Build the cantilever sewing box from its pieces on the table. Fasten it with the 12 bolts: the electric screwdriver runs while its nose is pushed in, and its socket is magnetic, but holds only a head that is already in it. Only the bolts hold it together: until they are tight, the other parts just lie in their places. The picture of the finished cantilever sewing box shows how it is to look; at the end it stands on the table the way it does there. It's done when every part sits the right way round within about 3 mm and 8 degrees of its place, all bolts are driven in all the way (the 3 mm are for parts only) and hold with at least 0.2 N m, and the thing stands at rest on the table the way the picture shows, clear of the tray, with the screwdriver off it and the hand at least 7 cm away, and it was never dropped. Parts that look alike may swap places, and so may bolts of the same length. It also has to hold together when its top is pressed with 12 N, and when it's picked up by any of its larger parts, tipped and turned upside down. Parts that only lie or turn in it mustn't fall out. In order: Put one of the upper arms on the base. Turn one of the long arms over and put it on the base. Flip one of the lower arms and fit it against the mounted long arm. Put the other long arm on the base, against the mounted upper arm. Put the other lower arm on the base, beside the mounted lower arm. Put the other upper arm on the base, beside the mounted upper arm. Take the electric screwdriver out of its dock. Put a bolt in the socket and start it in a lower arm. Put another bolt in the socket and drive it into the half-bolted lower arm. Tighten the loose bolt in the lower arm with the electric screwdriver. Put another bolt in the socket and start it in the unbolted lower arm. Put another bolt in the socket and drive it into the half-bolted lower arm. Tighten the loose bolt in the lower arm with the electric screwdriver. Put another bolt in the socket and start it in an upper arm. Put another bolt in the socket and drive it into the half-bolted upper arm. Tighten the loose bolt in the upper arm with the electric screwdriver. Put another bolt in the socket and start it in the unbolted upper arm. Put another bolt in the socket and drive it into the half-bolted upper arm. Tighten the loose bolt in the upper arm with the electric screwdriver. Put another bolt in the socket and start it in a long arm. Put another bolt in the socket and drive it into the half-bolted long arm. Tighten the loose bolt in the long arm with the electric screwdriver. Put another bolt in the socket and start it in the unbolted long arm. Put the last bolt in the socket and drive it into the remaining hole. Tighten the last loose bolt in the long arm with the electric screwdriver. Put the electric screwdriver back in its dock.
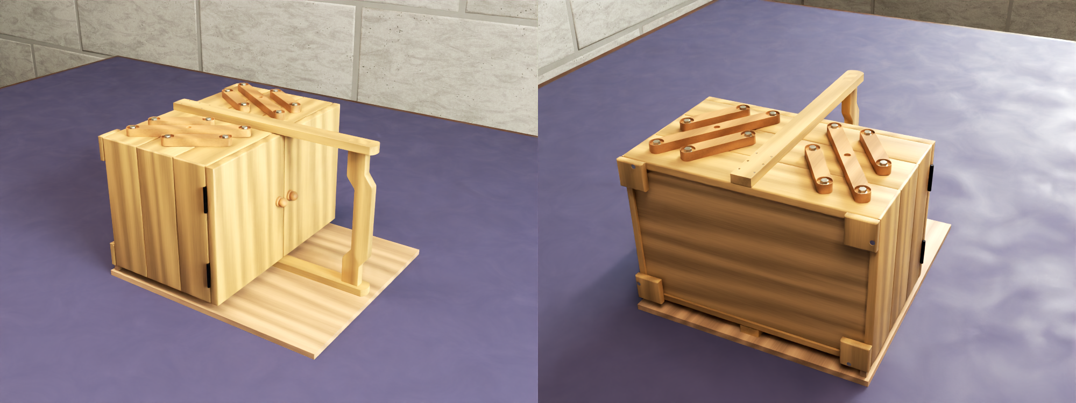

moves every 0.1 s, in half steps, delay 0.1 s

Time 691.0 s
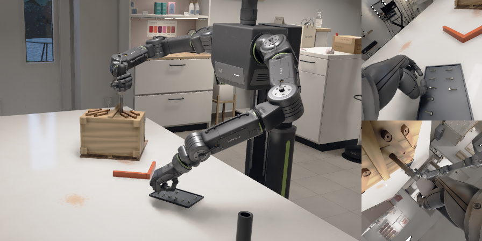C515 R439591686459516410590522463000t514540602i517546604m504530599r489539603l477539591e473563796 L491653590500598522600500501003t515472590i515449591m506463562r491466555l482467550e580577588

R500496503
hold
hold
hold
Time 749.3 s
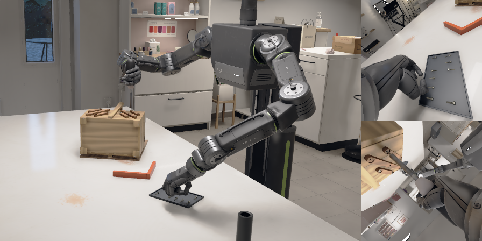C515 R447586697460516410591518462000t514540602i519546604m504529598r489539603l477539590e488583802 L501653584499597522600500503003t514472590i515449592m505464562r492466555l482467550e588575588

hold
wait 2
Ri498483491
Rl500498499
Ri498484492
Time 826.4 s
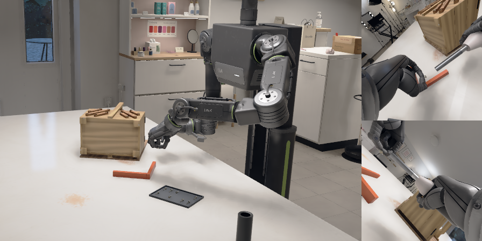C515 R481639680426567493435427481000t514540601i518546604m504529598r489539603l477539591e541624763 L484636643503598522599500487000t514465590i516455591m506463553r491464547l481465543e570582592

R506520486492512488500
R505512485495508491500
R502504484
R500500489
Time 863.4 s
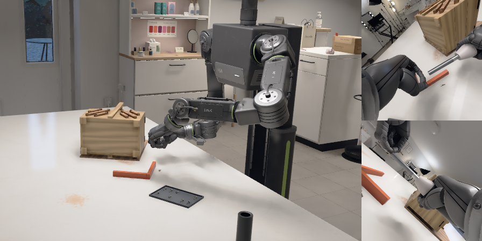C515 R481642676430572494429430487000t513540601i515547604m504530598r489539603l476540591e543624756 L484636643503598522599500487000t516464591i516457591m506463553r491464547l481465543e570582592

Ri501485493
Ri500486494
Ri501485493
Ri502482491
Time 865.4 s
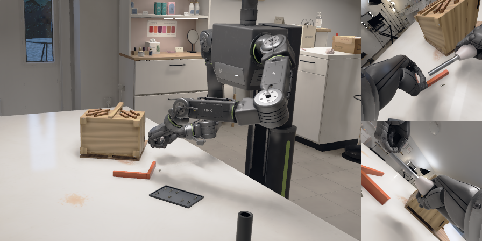C515 R481642676430572494429430487000t513541601i520545603m504530598r489539603l477540591e543624756 L484636643503598522599500487000t516464591i516457591m506463553r491464547l481465543e570582592

Rt501515493i497491496
R501498504i498487494
R503498511 L501492499
R505498520m500498499 L500482494
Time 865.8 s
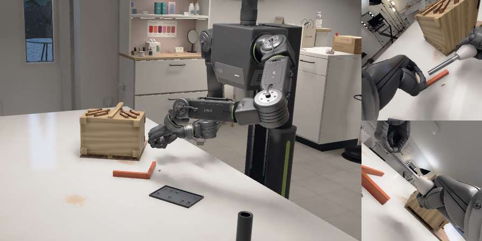C515 R481642676430572494429430487000t513541601i517546604m504530598r489539603l477539591e543624757 L484636643503598522599500487000t516464591i516457591m506463553r491464547l481465543e570582592

R506498533t502515493i500486494 L499470487
R507496543 L498462483
R507496543i498488495 L498462483
R505496537t501514493i496493497m500497498 L499468487
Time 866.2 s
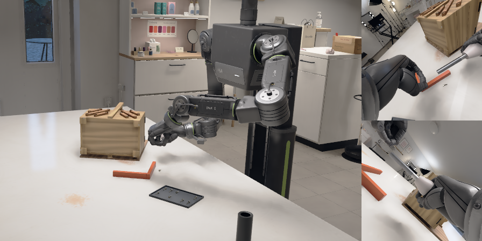C515 R482642681431572494429430487000t514541601i522544603m504530599r489539603l477540591e544623762 L483631640503598522599500487000t516464591i516457591m506463553r491464547l481465543e571579591

R504498524i496493497 L499478493
R502498514i498489495 L499488496
Ri498487494
hold
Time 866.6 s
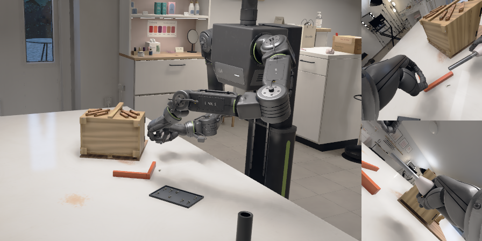C515 R482642684430572494429430487000t513542601i518546604m504530599r489539603l477539591e545623765 L483628639503598522599500487000t516464591i516457591m506463553r491464547l481465543e571578590

Rt502514494
Rt503514494
hold
Rt503515493
hold
hold
hold
Rl501499500
hold
hold
hold
hold
Rt504515493
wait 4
Rl502498499
hold
hold
hold
Ri498487494
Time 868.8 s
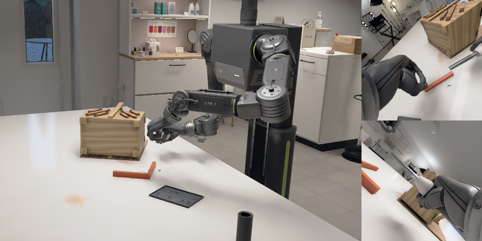C515 R482642685430572494429430487000t513541601i518546604m504529598r489539603l477539591e545623765 L483628638503598522599500487000t516464591i516457591m506463553r491464547l481465543e571578590

hold
Ri499486493
Ri501484493
Ri502484492
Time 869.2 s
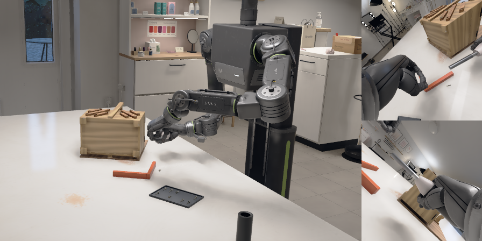C515 R482642685430572494429430487000t513541601i515547604m504529598r489539603l477539591e545623765 L483628638503598522599500487000t516464591i516457591m506463553r491464547l481465543e571578590

hold
Ri500485493l501500500
hold
hold
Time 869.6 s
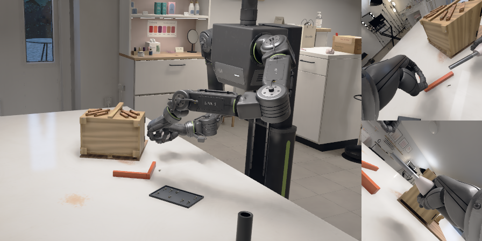C515 R482642685430572494429430487000t513540602i514547604m504529598r489539603l477539591e545623765 L483628638503598522599500487000t516464591i516457591m506463553r491464547l481465543e571578590

Ri502484492m500498499
hold
Rl501499500
Ri498488494
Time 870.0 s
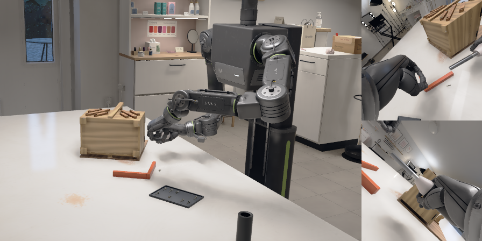C515 R482642685430572494429430487000t514541601i519545603m504529599r489539603l477539591e545623765 L483628638503598522599500487000t516464591i516457591m506463553r491464547l481465543e571578590

Ri497489495
Ri498488495
Ri500485493
hold
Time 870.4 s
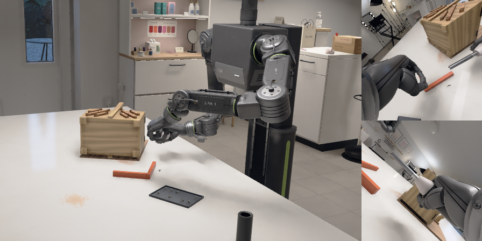C515 R482642685430572494429430487000t513541601i517547604m504529599r489539603l476539591e545623765 L483628638503598522599500487000t516464591i516457591m506463553r491464547l481465543e571578590

hold
Ri502484492
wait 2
Ri501484493
hold
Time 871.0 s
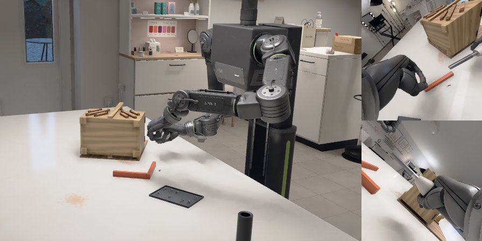C515 R482642685430572494429430487000t513540602i516546604m504529599r489539603l476539591e545623765 L483628638503598522599500487000t516464591i516457591m506463553r491464547l481465543e571578590

Ri499486493
Rt502515493i496491496
Rt503516492i497489495
Ri501484492l502499499
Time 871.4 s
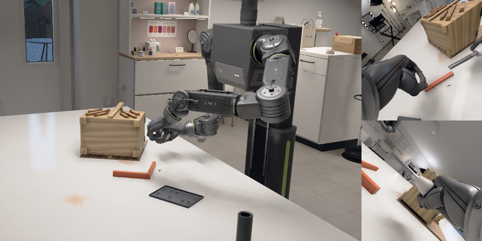C515 R482642685430572494429430487000t513541601i516547604m504529598r489539603l476539591e545623765 L483628638503598522599500487000t516464591i516457591m506463553r491464547l481465543e571578590

Rt503515493
Ri499485493
Ri496491496l501498499
Ri495493497l501498499
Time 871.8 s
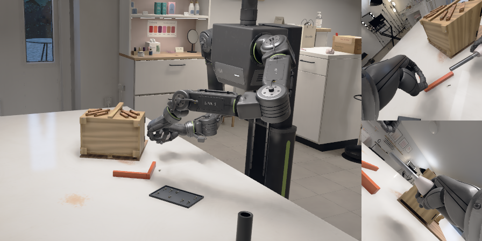C515 R482642685430572494429430487000t515541601i522544603m504529598r489539603l478539591e545623765 L483628638503598522599500487000t516464591i516457591m506463553r491464547l481465543e571578590

Ri495491496
Ri497487494
Rt503515493i498486493
Ri499485493
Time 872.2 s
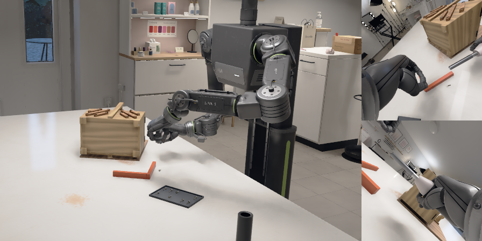C515 R482642685430572494429430487000t513541601i516547604m504529598r489539603l477538590e545623765 L483628638503598522599500487000t516464591i516457591m506463553r491464547l481465543e571578590

Rt504516492i502484492
Ri503483492l501500500
Rl500500501
Rl499500500
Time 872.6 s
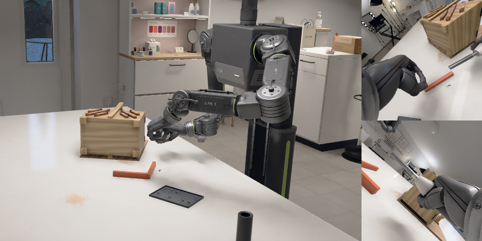C515 R482642685430572494429430487000t513541601i516547604m504529598r489539603l477539591e545623765 L483628638503598522599500487000t516464591i516457591m506463553r491464547l481465543e571578590

Ri501484493
Ri500485493
Ri501484493
Ri502483492
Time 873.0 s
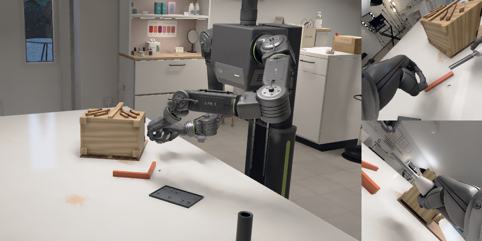C515 R482642685430572494429430487000t514541601i516547604m504529598r489539603l477539590e545623765 L483628638503598522599500487000t516464591i516457591m506463553r491464547l481465543e571578590

Rt503515493i500484492
Ri498487494
Ri497490495
hold
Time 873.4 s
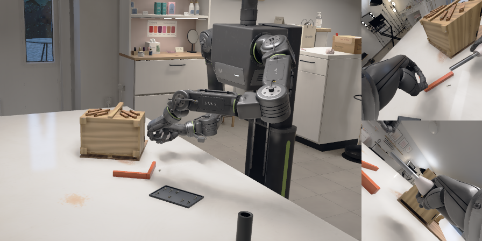C515 R482642685430572494429430487000t514541601i520546604m504529598r489539603l477540591e545623765 L483628638503598522599500487000t516464591i516457591m506463553r491464547l481465543e571578590

Ri498487494
Rl500499500
Ri497488494m500498498
Rt503515493
Rl501498499
Ri498486494
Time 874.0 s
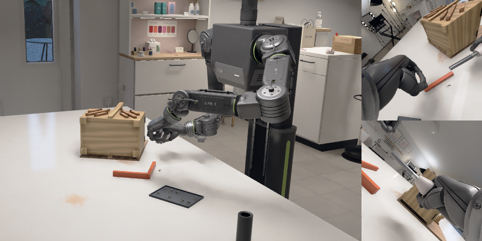C515 R482642685430572494429430487000t514541601i518546604m504529598r489539603l477540591e545623765 L483628638503598522599500487000t516464591i516457591m506463553r491464547l481465543e571578590

R499494499501496501500i499486493
R496490496504492502500i500485493
R490482487508486506500i500484492m500499499
R486472480513478507500i497488494
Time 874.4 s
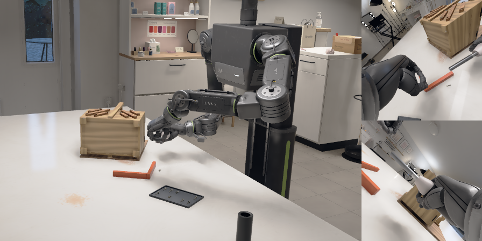C515 R482641683430571493431430483000t514541601i521544603m504529598r489539603l477539590e543623766 L483628638503598522599500487000t516464591i516457591m506463553r491464547l481465543e571578590

R482464473517470512500i496490496
R478458468519464512500i496489495
R475454465522460515500i497487494
R475450465522458515500i497486493
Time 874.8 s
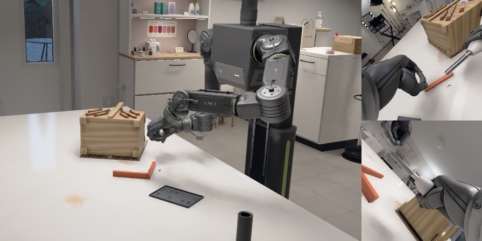C515 R478635678427567487441428464000t514541601i519546604m504529598r489539603l477539590e537623768 L483628638503598522599500487000t516464591i516457591m506463553r491464547l481465543e571578590

R474448467524458516500l501499500
R474448470524458516500i498485493m500499500
R474448472525460518500t504515493e419488519
R472446477524460519500
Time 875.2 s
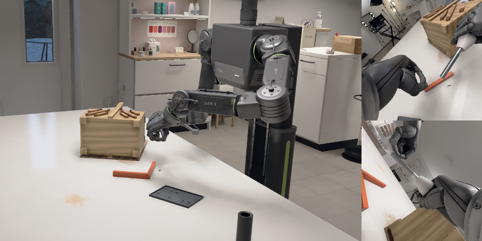C515 R473627672425562479458430442000t514541601i519546604m504529598r489539603l477539591e526622770 L483628638503598522599500487000t516464591i516457591m506463553r491464547l481465543e571578590

R472446479524460519500
R472446482525460520500
R472446485525462520500l501498499
R471444489525462520500
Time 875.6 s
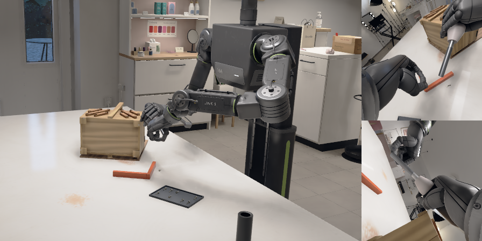C515 R469618668423557471481436426000t514541601i519546604m504529598r489539603l477539591e511618773 L483628638503598522599500487000t516464591i516457591m506463553r491464547l481465543e571578590

R469444493525464520500
R468442498526464522500l501499500
R465442503525464523500
R463440507525464523500
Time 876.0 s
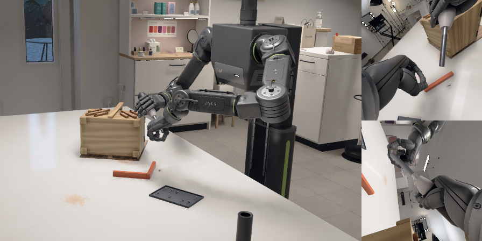C515 R463609667423552463505446416000t514541601i519546604m504529598r489539603l477539591e494608777 L483628638503598522599500487000t516464591i516457591m506463553r491464547l481465543e571578590

R464438512525464523500
R463436516525464523500
R461436520523464525500
R461436526525464526500
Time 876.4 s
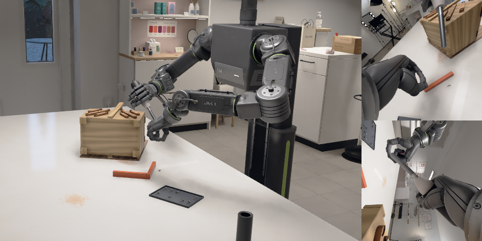C515 R457600668424547454529461413000t514541601i519546604m504529598r489539603l477539591e480592783 L483628639503598522599500487000t516464591i516457591m506463553r491464547l481465543e571578590

R457438533523464528500
R452442540522464526500i497485492l502499499
R442450549520464527500
R435458559519466526500
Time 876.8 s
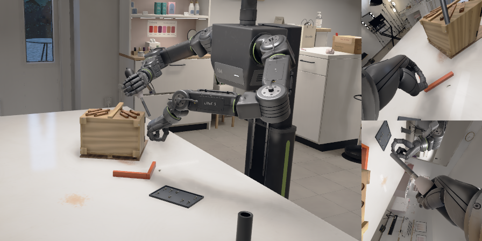C515 R450591673428541444552479417000t514541601i521544603m504529598r489539603l478539590e472571791 L483628639503598522599500487000t516464591i516457591m506463553r491464547l481465543e571578590

R435466565516468526500i496487494
R436470569512472524500i495487494
R436472575509474524500e511372523
R435474586508474526500t503514493 Le497498500
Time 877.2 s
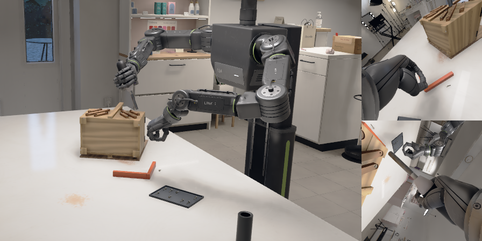C515 R439585683433534435568494427000t515541601i523543603m504529598r489539603l479539590e472548797 L483628639503598522599500487000t516464591i516457591m506463553r491464547l481465543e571578590

R436476599509470530500i493487493e527436532
R440476609508466531500e534476539
R449480615508466531500
R457484609505470528500t504514494e533524538
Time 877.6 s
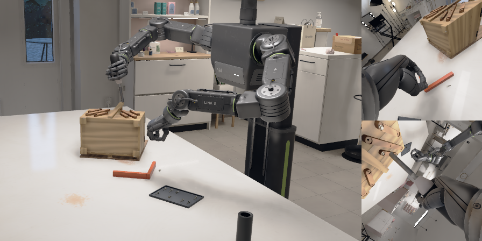C515 R430581699440524424580509440000t514542601i520544603m504529598r489539603l478539590e478542804 L483628639503598522599500487000t516464591i516457591m506463553r491464547l481465543e571578590

R466484592502476526500
R475488570502482520500
R485490545t505515493
R492494524501494507500
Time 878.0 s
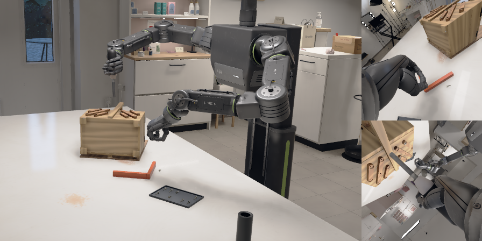C515 R425579712447518417584519450000t514541601i520545603m504529598r489539603l478539590e482545808 L483628639503598522599500487000t516464591i516457591m506463553r491464547l481465543e571578590

Ri496485492
hold
Rm501498499l500499500
hold
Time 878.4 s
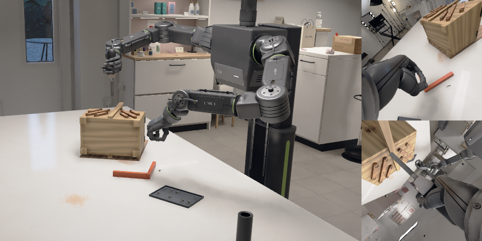C515 R424578713448517417585520451000t514541601i520544603m504529598r489539603l478539590e482545808 L483628639503598522599500487000t516464591i516457591m506463553r491464547l481465543e571578590

hold
R503498500503500500500m500499499
Rl502498499
Ri496484492 L503500500499504501500
L503502503497508503500
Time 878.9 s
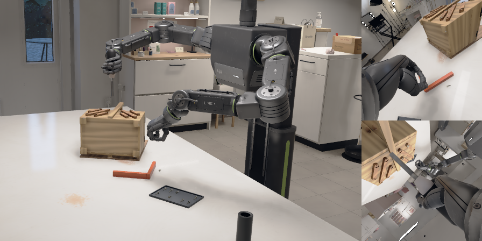C515 R424579713447517417585521451000t514541601i520544603m505529598r489539603l478539590e482545808 L483628639503598522599500487000t516464591i516457591m506463553r491464547l481465543e571578590

Rt506516492 L503506506497516506500
Rl501499500 L503510509496524507500
L503514509493534510500
L503516511491540511500
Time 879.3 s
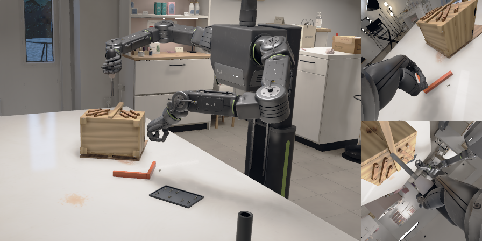C515 R424579713447517417585521451000t514541601i519545604m505529598r489539603l478538590e482545808 L483629640502598519597502478000t516464591i516457591m506463553r491464547l481465543e570578590

Rt506515493 L501516513490544512500
L502518514491544514500
L502516514490546515500e484494504
L504518513490546515500
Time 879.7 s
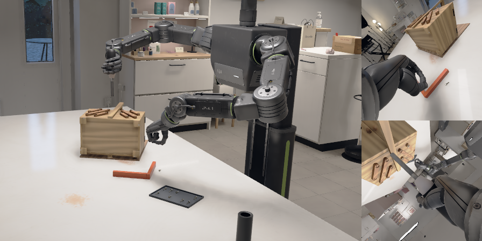C515 R424579713447517417585521451000t514541601i519545604m505529598r489539603l478538591e482545808 L483632642499599514589507454000t516464591i516457591m506463553r491464547l481465543e568578590

Rt506516492 L502516514490546512500
L501518513490546512500
Ri498483491 L501516513490546512500
L501518513490546515500
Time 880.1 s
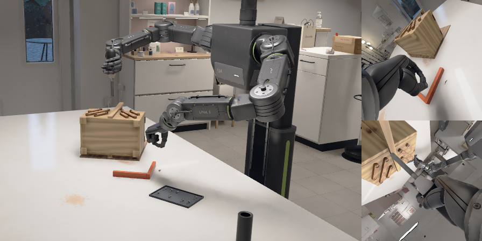C515 R424579713447517417585521451000t514541601i519546604m505529598r489539603l478538591e482545808 L482635644495600508573509432000t516464591i516457591m506463553r491464547l481465543e565578591

L504518513491546514500
Ri500484492 L504518513491546514500
L504516513490546512500
Rl501499499 L501516513488546514500
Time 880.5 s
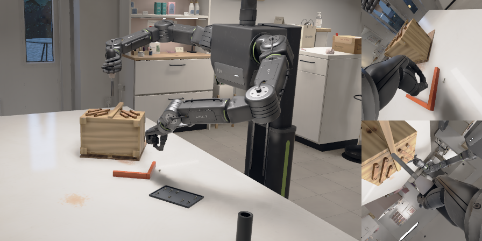C515 R424579713447517417585521451000t514541601i516547604m505529598r489539603l477538591e482545808 L482638646489599505552510415000t516464591i516457591m506463553r491464547l481465543e563580593

L501518513488546514500
Ri500483492 L501518513488546514500
L504518513490546512500
L504518513490544512500
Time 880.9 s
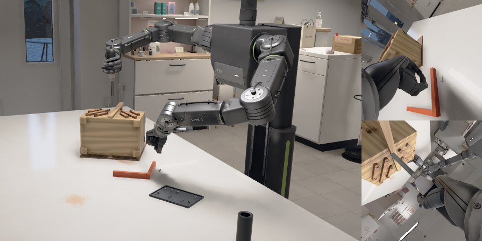C515 R424579713447518417585521451000t514541601i517547604m505529598r489539603l477538590e482545808 L482642648482598502528507404000t516464591i516457591m506463553r491464547l481465543e559582595

Ri500483491 L504518513490544512500
Rl500500501 L503522511491540511500e476506515
L503524509493534510500
Rl500499500 L503526506494526508500
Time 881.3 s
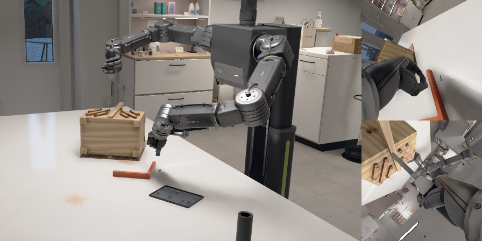C515 R424579713447517417585521451000t514541601i517546604m505529598r489539603l477539591e482544808 L482645650476597502503503400000t516464591i516457591m506463553r491464547l481465543e556584598

Rm500500501l501499499 L503522503
R504496499 L501518501
Rm500500499
Rm500499498 L501506499
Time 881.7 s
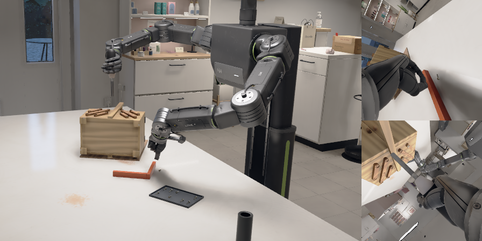C515 R424579713447518417585521451000t514541601i517546604m505530599r489539603l477539590e482544808 L482649650474597502495501400000t516464591i516457591m506463553r491464547l481465543e554585599

Rm500499499
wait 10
Ri500482491
hold
Ri500483491l500499500
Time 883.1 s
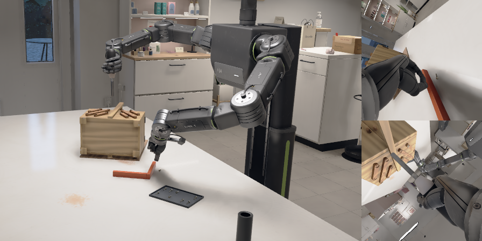C515 R424578713447517417585521451000t514541601i516547604m504530598r489539603l477539590e482544808 L482649650474596502495501400000t516464591i516457591m506463553r491464547l481465543e554585599

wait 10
Rt506515492
hold
hold
Rt506515493
Ri500482491m500500501
hold
hold
Rm500499499
L503502500
L504508499500502500500
Rl501498499 L504514499
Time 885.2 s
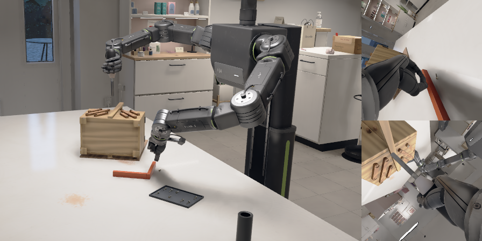C515 R424578713447517417585521451000t514541601i517546604m504530599r489539603l477539591e482544808 L482650650474596502494501400000t516464591i516457591m506463553r491464547l481465543e554585599

L504518499
L503520500
Rl500499500 L503520500
L503520500
